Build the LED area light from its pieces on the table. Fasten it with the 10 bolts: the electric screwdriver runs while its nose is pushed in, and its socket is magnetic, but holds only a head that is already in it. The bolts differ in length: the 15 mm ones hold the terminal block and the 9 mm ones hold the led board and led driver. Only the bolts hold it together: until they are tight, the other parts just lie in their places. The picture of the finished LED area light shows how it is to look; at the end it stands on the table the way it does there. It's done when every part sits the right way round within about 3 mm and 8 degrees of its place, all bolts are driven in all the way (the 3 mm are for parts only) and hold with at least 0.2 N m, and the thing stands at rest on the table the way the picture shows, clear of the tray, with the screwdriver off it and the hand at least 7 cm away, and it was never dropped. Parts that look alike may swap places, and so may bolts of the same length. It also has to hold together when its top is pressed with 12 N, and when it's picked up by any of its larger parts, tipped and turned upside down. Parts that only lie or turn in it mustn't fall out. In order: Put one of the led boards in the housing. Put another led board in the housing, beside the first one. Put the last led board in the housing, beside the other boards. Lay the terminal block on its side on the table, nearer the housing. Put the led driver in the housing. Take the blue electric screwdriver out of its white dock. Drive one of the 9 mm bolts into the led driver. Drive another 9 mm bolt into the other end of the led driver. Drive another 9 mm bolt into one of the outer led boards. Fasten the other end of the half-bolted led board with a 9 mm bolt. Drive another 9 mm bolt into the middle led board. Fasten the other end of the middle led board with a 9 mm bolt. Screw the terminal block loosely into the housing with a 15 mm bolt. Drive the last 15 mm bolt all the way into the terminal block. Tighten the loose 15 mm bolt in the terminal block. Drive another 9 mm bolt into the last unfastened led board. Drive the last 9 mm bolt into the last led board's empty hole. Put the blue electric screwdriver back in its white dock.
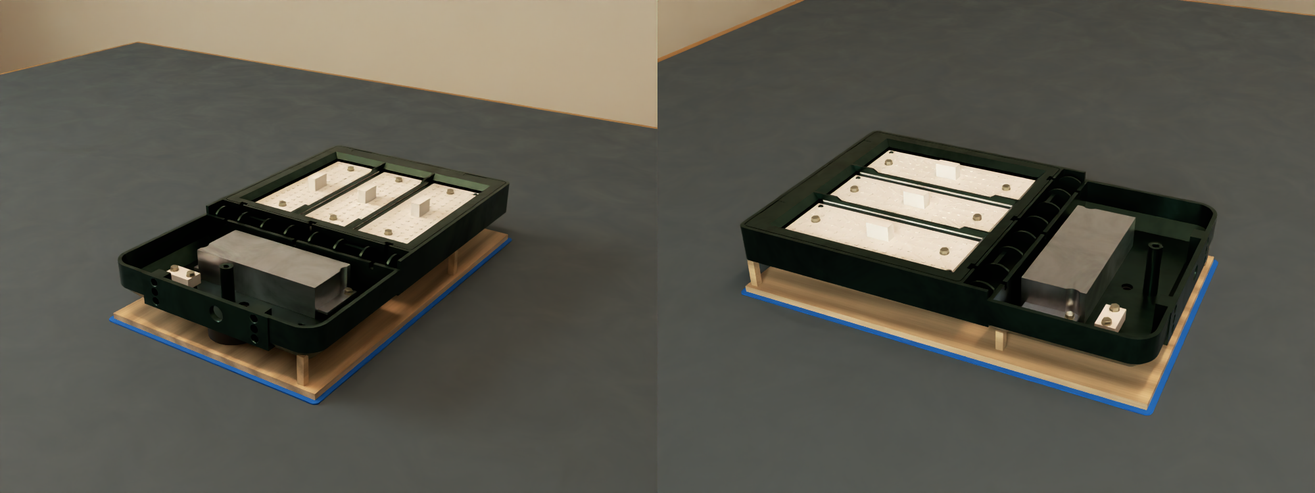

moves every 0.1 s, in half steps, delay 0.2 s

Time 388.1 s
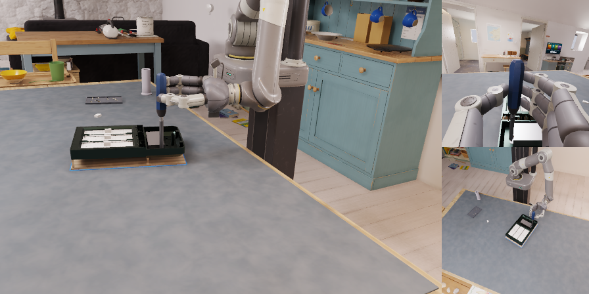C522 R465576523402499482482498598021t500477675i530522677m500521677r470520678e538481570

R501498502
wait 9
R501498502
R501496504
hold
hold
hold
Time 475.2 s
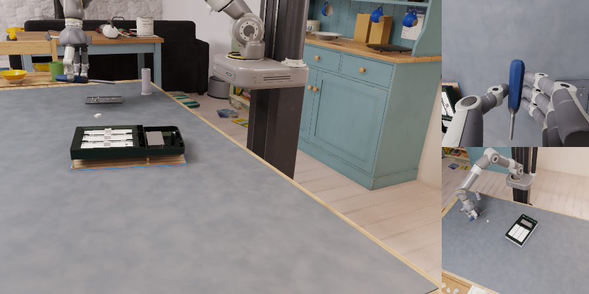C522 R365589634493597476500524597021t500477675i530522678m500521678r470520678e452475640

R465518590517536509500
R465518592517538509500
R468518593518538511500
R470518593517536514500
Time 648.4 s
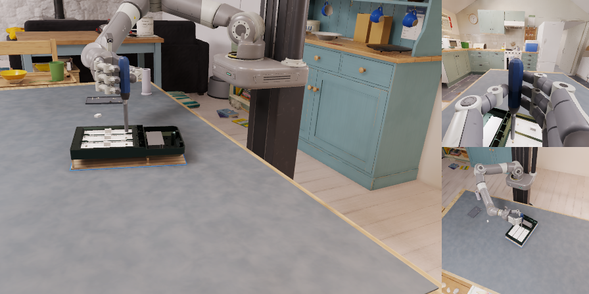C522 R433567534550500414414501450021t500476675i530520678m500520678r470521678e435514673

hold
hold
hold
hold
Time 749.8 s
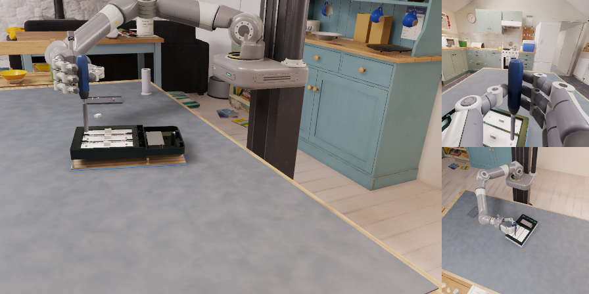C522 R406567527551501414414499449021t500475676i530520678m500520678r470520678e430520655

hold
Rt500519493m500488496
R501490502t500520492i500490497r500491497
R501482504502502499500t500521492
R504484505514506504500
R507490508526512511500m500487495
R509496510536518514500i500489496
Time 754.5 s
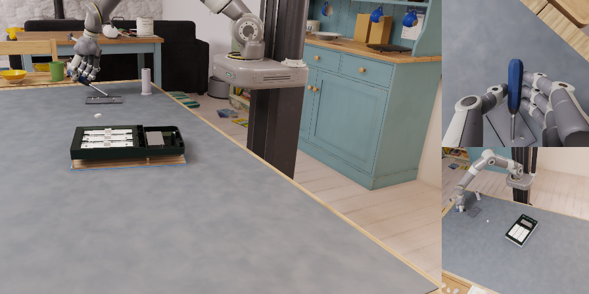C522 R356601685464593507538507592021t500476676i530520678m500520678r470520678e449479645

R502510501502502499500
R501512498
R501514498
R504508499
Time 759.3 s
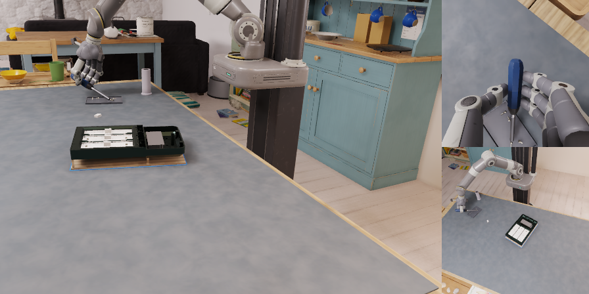C522 R358605686463593510542507590021t500476676i530520678m500520678r470520677e449479644

R516498491
R518496490
R520498490
R515500489
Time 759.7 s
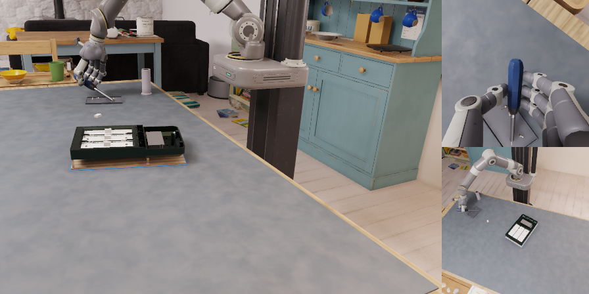C522 R362605684464593510543507590021t500475676i530520678m500520678r470520677e451477643

R515500489
R515500489
R514498492500498500500
R509498487500494500500
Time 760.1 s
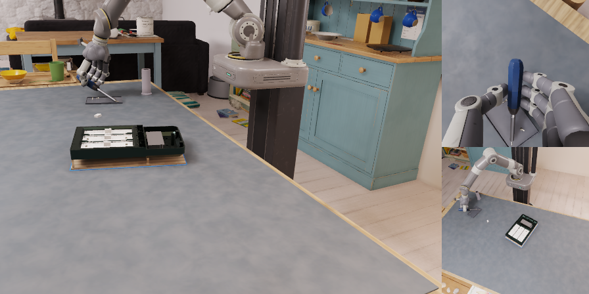C522 R366605682464593510543507590021t500476676i530520678m500520678r470520677e453475642

R504500484500490500500
R505500488
R506498494
hold
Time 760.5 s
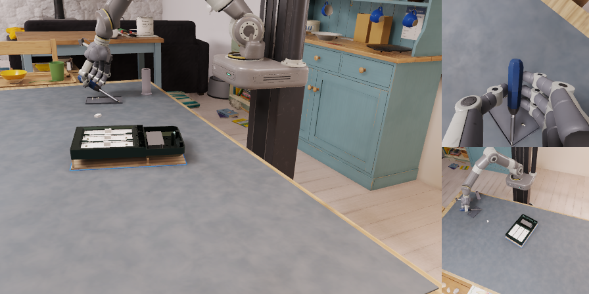C522 R368605679463593508539507592021t500475676i530520678m500520678r470520677e455473642

R503500497
hold
hold
hold
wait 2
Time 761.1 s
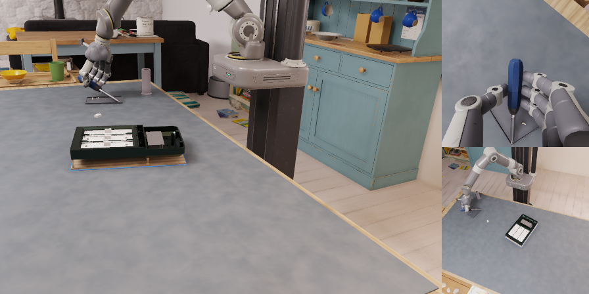C522 R368605679463593508538507592021t500476676i530520678m500520678r470520677e455473642

hold
hold
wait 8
Rr500492498
hold
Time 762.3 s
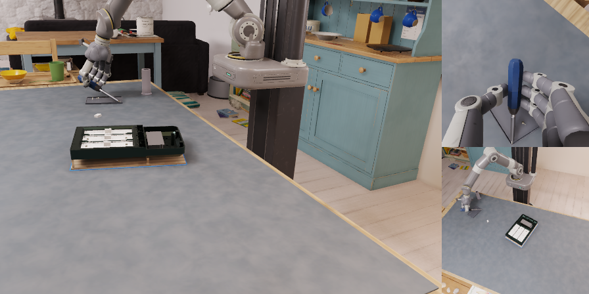C522 R368605679463593508538507592021t500476676i530520678m500520678r470520677e455473642

hold
Rr500491497
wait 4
R502500499
R500500500
R497498503
R493496504
R489496505
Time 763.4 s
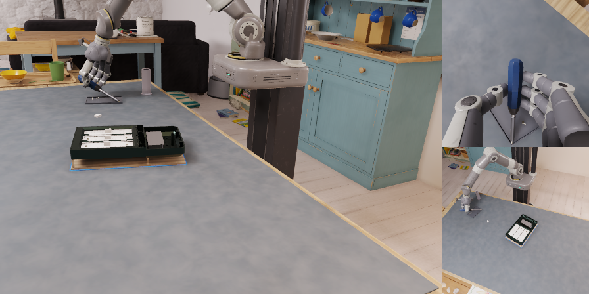C522 R368605679463593508539507592021t500476676i530520678m500520678r470520677e455473642

R489496505
R493496504
R496496501
hold
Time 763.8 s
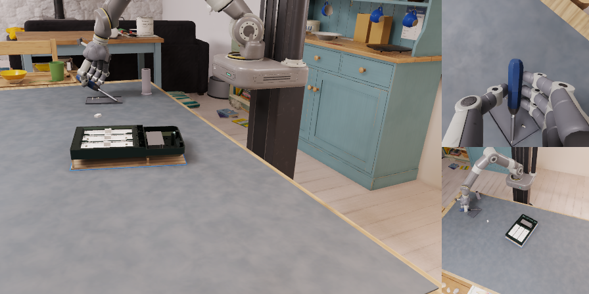C522 R366604680463593508539507592021t500476676i530520678m500520678r470520678e454474642

hold
hold
hold
hold
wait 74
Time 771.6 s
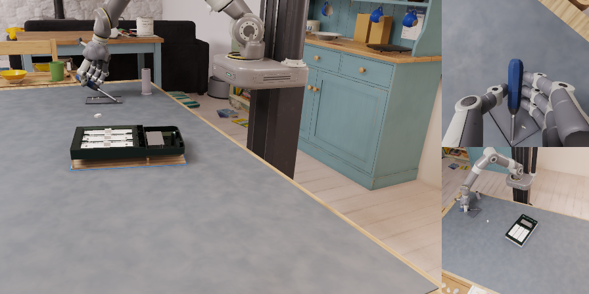C522 R365604680463593508539507592021t500476676i530520678m500520678r470520678e454474642

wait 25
R500496500
R495484504500498500500
R489472503499496498500
R500468487496484493500
R516474464492468486500
R527474450488458483500
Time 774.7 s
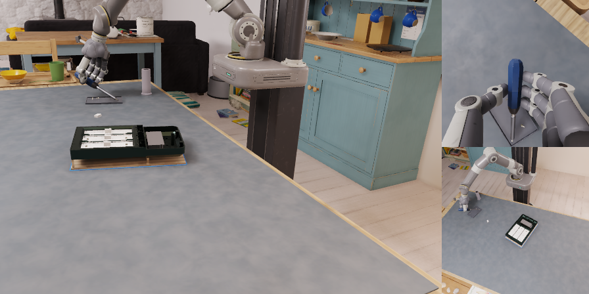C522 R364600680464593506536507593021t500476676i530520678m500520678r470520678e455473643

R533476442484454482500
R535476437480452483500
R537478436479452486500
R535478437478452488500
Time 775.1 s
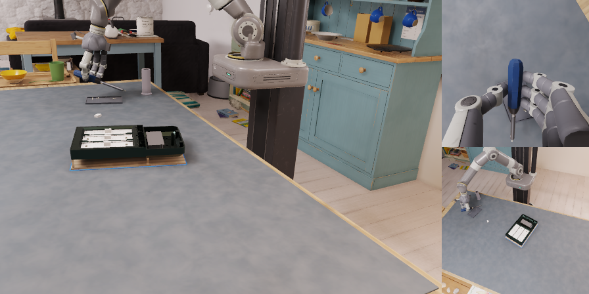C522 R371595669477597488506514599021t500476676i530520678m500520678r470520678e458470649

R533476436474452491500e501500539
R533474438471454494500
R534474440470454497500
R530476441467456502500
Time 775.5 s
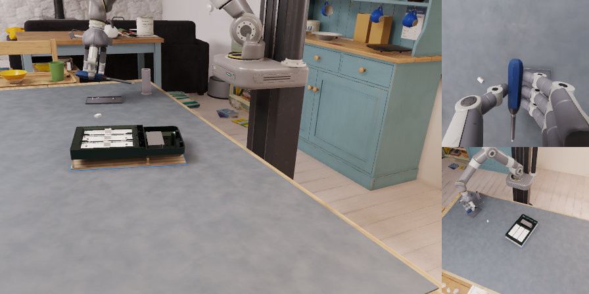C522 R378590655493594466472531591021t500476676i530520678m500520678r470520678e459469656

R526476442466458504500
R525476444464458507500
R523478445462460507500
R520480448462464512500
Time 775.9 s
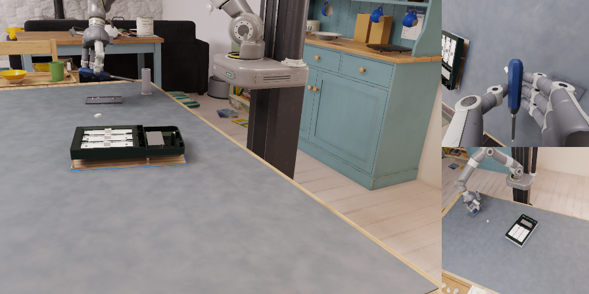C522 R384585642506583445444548568021t500476676i530520678m500520678r470520678e458471663

R515480454460466514500
R516480455459468517500
R514480458458470519500
R512478463456474522500
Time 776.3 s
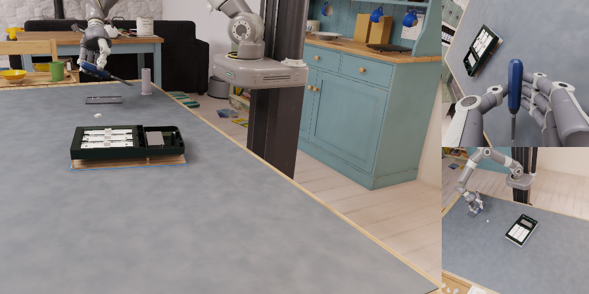C522 R388580631516566427425556534021t500476676i530520678m500520678r470521678e456476671

R507478469457476524500
R504480472458480525500
R501480475458484525500
R499480482456486528500
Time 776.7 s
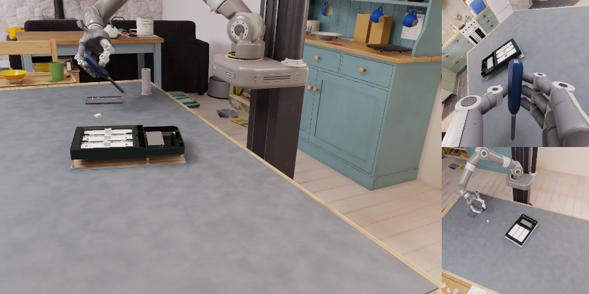C522 R390576622523543413412547500021t500476676i530520678m500520678r470521678e453485681

R496480487457490530500
R495482491457492530500
R494482495459496529500
R493494498466498525500
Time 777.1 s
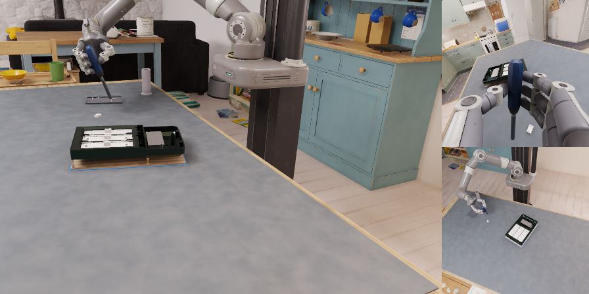C522 R389572618525519405405523479021t500476676i530520678m500520678r470520678e450497691

R494506500474500518500
R498520499486500508500
R500526500495500504500
R500526500
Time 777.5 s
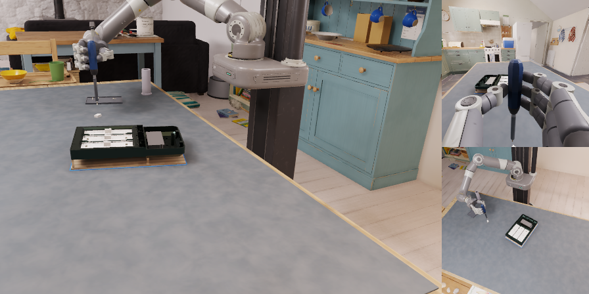C522 R387571617525500403403501475021t500476676i530520678m500520678r470520678e448508698

R500524500
R500514500
hold
hold
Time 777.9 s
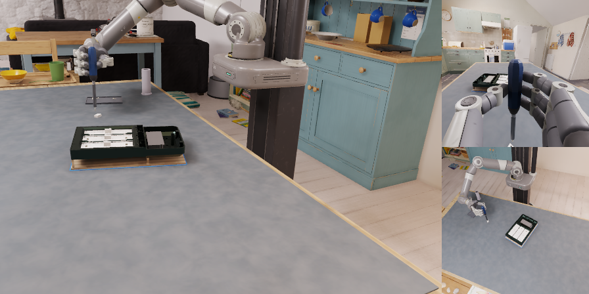C522 R387577617525499403403500475021t500476676i530520678m500520678r470520678e447512698

hold
hold
hold
hold
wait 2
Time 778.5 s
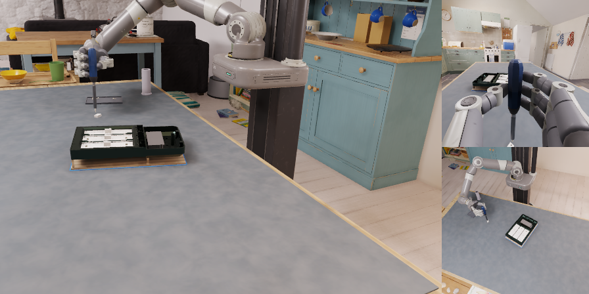C522 R387577617525500403403500475021t500476676i530520678m500520678r470520678e447512698

hold
hold
hold
hold
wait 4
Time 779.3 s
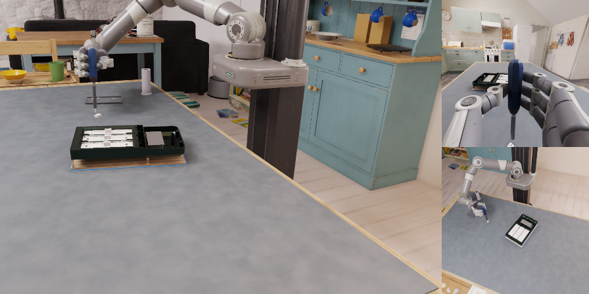C522 R387577617525500403403500475021t500476676i530520678m500520678r470520678e447512698

hold
hold
hold
hold
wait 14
